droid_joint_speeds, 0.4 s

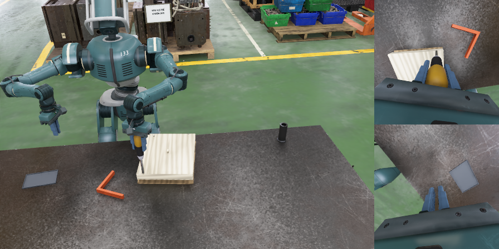R joints 68 61 -64 117 -96 100 -21, 399 -267 188, 0 0 -100, 96 -28 0, 10. L joints 88 20 -82 61 -96 94 17, 590 130 206, 2 -1 -100, -41 -91 1, 36. Torso joints 381. Base. Camera 1708 289 1035, -84 4 -55, 7 100 -4

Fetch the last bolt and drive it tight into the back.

[0.00, 0.00, 0.00, 0.00, 0.00, 0.00, 0.00, 0.91, 0.00, 0.00, 0.00, 0.00, 0.00, 0.00, 0.00, 1.00, 0.000, 0.000, 0.000, 0.000]
